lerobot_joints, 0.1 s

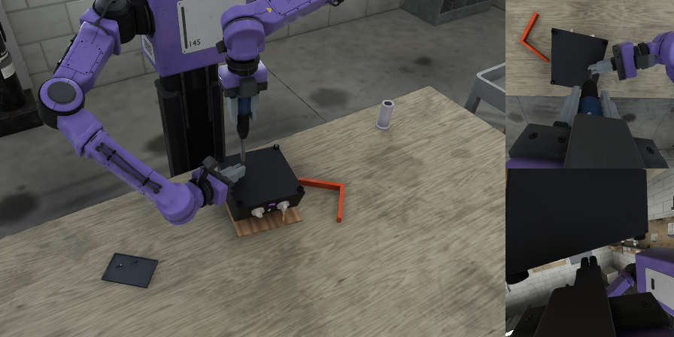R joints 73 47 75 81 12 -83 88, 456 -94 146, -35 91 -21, -93 -36 0, 2. L joints 113 2 80 78 -32 -105 97, 462 -85 319, 0 0 -100, -16 -99 0, 34. Torso joints 767. Base. Camera 1193 -460 919, -64 35 -68, 48 88 1
{"right_j1.pos": 73.3, "right_j2.pos": 46.8, "right_j3.pos": 75.5, "right_j4.pos": 80.6, "right_j5.pos": 12.3, "right_j6.pos": -83.2, "right_j7.pos": 88.3, "right_grip.pos": 2, "left_j1.pos": 113.4, "left_j2.pos": 2.1, "left_j3.pos": 80.4, "left_j4.pos": 77.7, "left_j5.pos": -31.9, "left_j6.pos": -105.4, "left_j7.pos": 97.2, "left_grip.pos": 36, "t1.pos": 766.7, "forward.pos": 0.0, "left.pos": 0.0, "turn_left.pos": 0.0}

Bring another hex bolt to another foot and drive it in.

{"right_j1.pos": 73.3, "right_j2.pos": 46.9, "right_j3.pos": 75.5, "right_j4.pos": 80.7, "right_j5.pos": 12.3, "right_j6.pos": -83.1, "right_j7.pos": 88.2, "right_grip.pos": 3, "left_j1.pos": 112.2, "left_j2.pos": 2.4, "left_j3.pos": 81.7, "left_j4.pos": 78.2, "left_j5.pos": -32.8, "left_j6.pos": -106.4, "left_j7.pos": 91.0, "left_grip.pos": 0, "t1.pos": 766.8, "forward.pos": 0.0, "left.pos": 0.0, "turn_left.pos": 0.0}
